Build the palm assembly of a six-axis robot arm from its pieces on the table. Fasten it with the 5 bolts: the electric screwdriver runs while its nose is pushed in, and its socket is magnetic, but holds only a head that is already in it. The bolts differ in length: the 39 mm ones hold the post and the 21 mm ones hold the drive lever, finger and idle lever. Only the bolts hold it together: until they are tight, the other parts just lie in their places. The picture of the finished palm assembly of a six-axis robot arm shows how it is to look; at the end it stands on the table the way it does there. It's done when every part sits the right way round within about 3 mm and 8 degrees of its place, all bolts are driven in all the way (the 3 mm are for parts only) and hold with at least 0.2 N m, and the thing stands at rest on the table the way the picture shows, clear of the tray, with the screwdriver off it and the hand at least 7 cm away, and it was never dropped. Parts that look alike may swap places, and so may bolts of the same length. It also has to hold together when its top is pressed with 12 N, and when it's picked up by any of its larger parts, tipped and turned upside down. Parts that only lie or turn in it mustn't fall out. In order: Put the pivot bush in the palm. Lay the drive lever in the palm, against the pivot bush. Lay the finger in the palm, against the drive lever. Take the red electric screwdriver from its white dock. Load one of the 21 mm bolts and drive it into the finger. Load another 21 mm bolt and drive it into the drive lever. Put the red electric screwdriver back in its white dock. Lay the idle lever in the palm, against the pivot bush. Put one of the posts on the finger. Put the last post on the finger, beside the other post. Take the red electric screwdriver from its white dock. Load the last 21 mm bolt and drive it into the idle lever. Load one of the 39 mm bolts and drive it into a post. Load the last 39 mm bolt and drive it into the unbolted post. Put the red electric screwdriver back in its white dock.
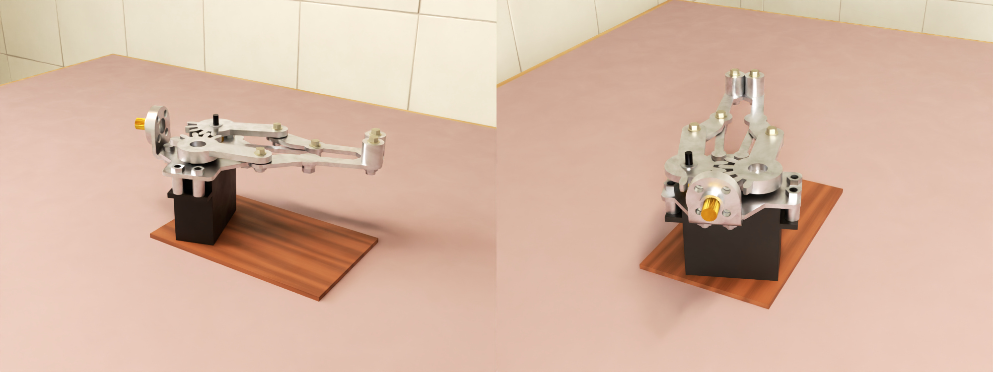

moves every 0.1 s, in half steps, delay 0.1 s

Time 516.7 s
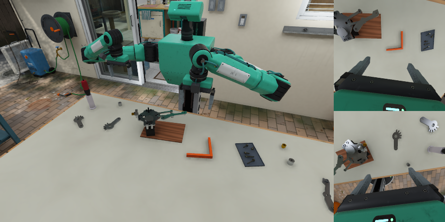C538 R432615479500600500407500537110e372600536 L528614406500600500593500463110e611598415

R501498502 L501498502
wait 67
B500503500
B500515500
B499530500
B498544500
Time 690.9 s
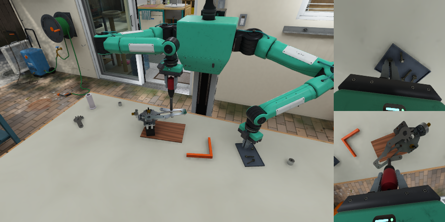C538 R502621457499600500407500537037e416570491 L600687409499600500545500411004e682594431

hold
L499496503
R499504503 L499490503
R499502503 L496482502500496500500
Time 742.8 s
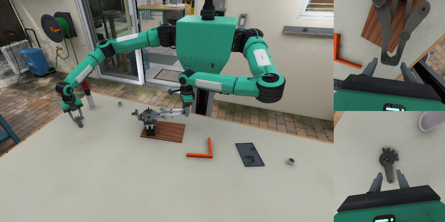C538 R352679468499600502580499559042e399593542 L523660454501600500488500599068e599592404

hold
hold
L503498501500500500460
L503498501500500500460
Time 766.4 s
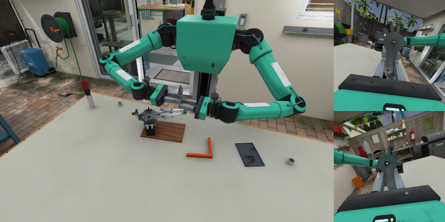C538 R513613418593500464464511407027e409607514 L511619419407500537537489592027e650633428

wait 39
R501498502500502500514
R501498502500502500512
hold
R495498504
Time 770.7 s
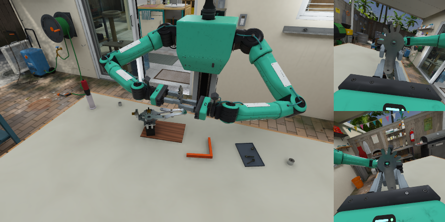C538 R513613418593500463463511408039e409607514 L511619419407500537537489592027e650633428

R488498507
R473498514
R459502522501500502500
R445508535503500507500
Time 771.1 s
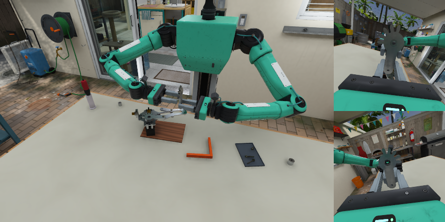C538 R509613419593500463463511408039e408606517 L511619419407500537537489592027e650633428

R435516546507498512500
R431526557511500519500 L498500505501500497500
R430536565514500527500 L495504509499500492500
R432544569518500531500 L491508515498500486500
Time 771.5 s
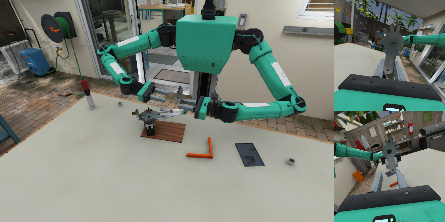C538 R495618430592513463462512408039e402599529 L511620420407501537537488592027e650632427

R432550574519500533500 L485512522497498479500
R432554574519502533500 L480518529498498470500
R434556573519502533500 L478524534497498464500
R434558573519502533500 L477528536496498460500
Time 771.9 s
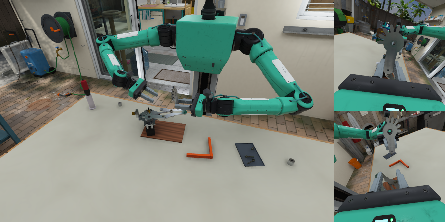C538 R480629445585539466457515411039e398587546 L507623424409518536533483593027e649623421

R432560574519502533500 L477530536495496459500e458396440
R432560574519502533500 L477528536495496459500
R432558574518502531500 L477526536495494459500
R433556571516502532500 L477526538495494459500
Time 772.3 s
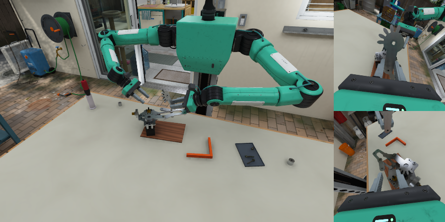C538 R465642460573562471452516414039e399582560 L501630432417545533525478594027e641603409

R431556572517504534500 L477526538495494459500
R431556572517504534500 L478526536494492461500
R431554572517504534500 L480526535492490462500
R431554572517504534500 L480526535492490462500e405450492
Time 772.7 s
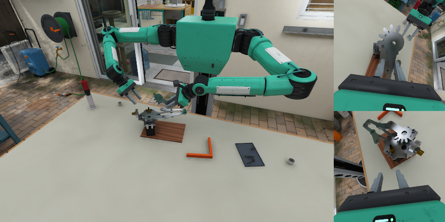C538 R450654475555581478446514417039e401580573 L496636440433569527513476596027e625587403

R431552572517504534500 L480524535493490459500
R430552574517506534500 L480522535491490460500
R432552574514506533500 L481522537492490462500
R434552573514506533500 L481522537490490463500
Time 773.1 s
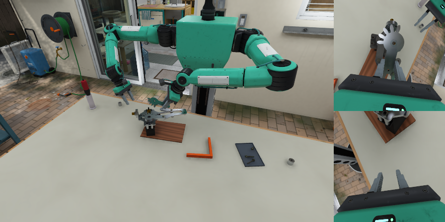C538 R434666491533594487439510421039e404578582 L491642447454587518499480598027e604577402

R433552571515506535500 L481522537490490463500
R435546566514504533500 L480520535488488464500
R442540558512504527500 L480520535488488464500
R457530547510504522500e505504511 L483516531488490468500
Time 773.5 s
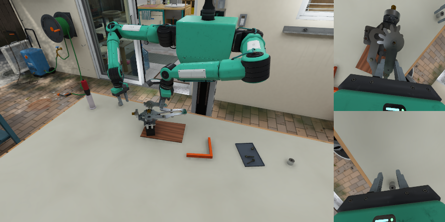C538 R420677505510599496435503424039e406576588 L487647454479597508487489598027e581572407

R471520533506502515500 L487512530490492472500e417486541
R486508517504500509500e502504504 L493510523491494480500
R496500506 L495506513494494485500e457492526
R503500503e501510502 L500506509
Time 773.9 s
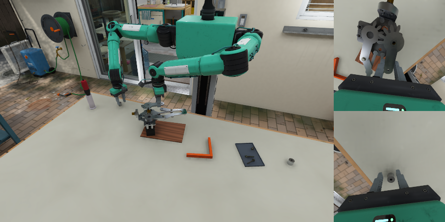C538 R414681511501600500434500425039e407576590 L483651460498600501480499598027e564569415

hold
L503500503500500500500
hold
hold
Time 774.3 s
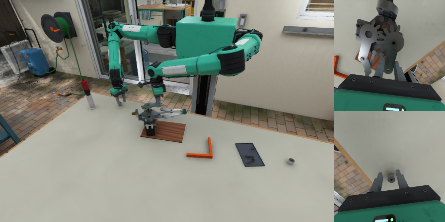C538 R414681511500600500434500425039e407577590 L483651460500600500479500598027e561569417

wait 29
L503502501
L503508501
L504512500
L504512500
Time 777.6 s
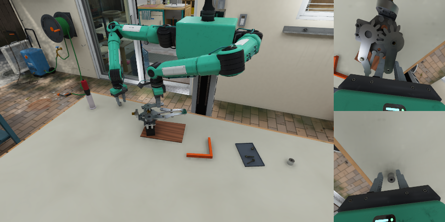C538 R414681511500600500434500425039e407577590 L483652460500600500479500598027e561569417

L504510500
L503506501
hold
hold
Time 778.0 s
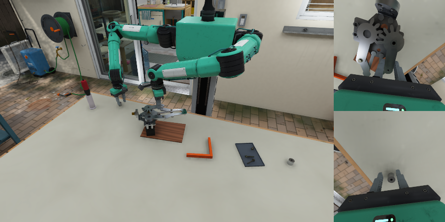C538 R414681511500600500434500425039e407577590 L483654460500600500479500598027e561571417

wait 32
L503500501
hold
L503502501
L501504502
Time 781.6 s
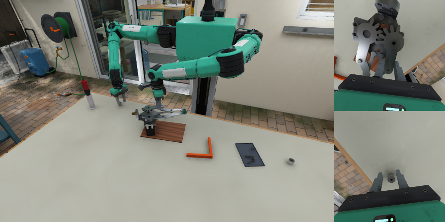C538 R414681511500600500434500425039e407577590 L483655460500600500479500598027e561571417

L502504504
L503504501
L503504501
L503506501
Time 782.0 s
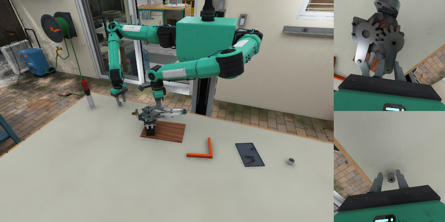C538 R414681511500600500434500425039e407577590 L483656460500600500479500598027e561572417

L503504501
L503504501
L503504501
L503504501
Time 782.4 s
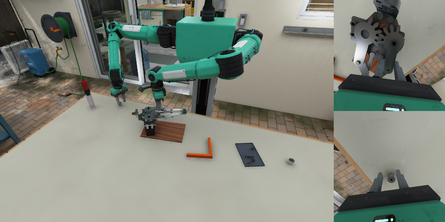C538 R414681511500600500434500425039e407577590 L483657460500600500479500598027e560573417

L501502502
hold
L501500502
hold
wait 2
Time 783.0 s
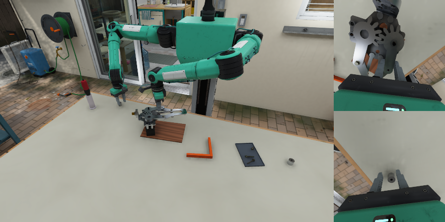C538 R414681511500600500434500425039e407577590 L483658460500600500478500598027e560573417

L503500501
L503500501500502500515
L503500501500500500508
L503500501500500500500
hold
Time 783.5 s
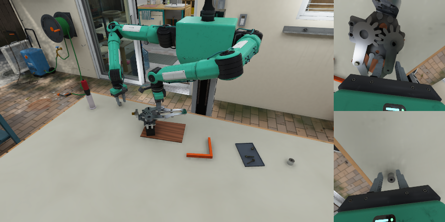C538 R414681511500600500434500425039e407577590 L483658460500600500479500598035e560573417

hold
L503496501
L503492501
L503484501
L503476501
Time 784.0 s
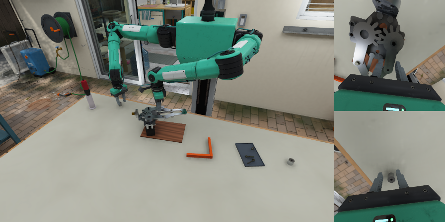C538 R414681511500600500434500425039e407577590 L483658460500600500479500598035e560573417

L503468501
L501464502
L501468502
L503476501
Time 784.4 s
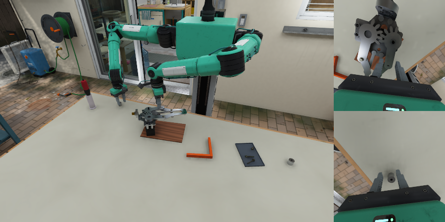C538 R414681511500600500434500425039e407577590 L483651460500600500479500598035e561570417

L503484501
hold
hold
hold
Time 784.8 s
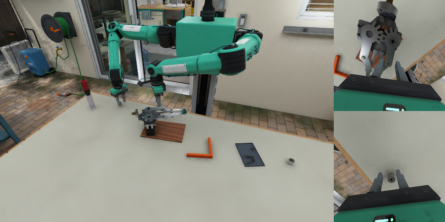C538 R414681511500600500434500425039e407577590 L483649460500600500479500598035e562568417

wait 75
R501498502501502502500
R499498503502502505500
R497498503507500510500
R495500504513500514500
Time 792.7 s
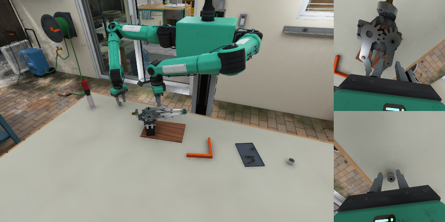C538 R413681511498600501433500426039e407577590 L483649460500600500479500598035e561568417

R492502508516500517500
R491504510519500522500
R490506511519500522500
R489506509518500521500
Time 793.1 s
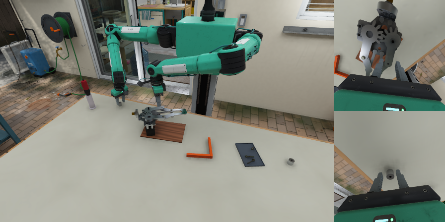C538 R411682513484598513433499425039e405579584 L483649460500600500479500598035e561568417

R491508508514500516500
R494510507509500511500
R497510508505500507500
R498506505
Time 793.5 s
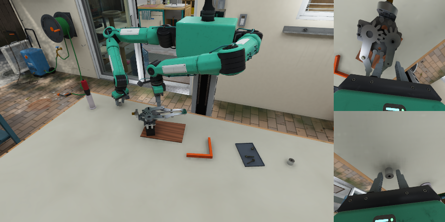C538 R409684514474594522433499425039e402582578 L483649460500600500479500598035e561568417

R499504503
hold
hold
R503498501500500500479
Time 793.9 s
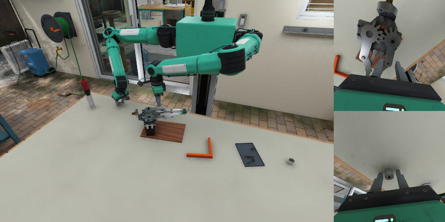C538 R409685515474594522433499425039e402583578 L483649460500600500479500598035e561568417

hold
hold
hold
hold
hold
R503496501500500500490
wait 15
L503498501500500500504
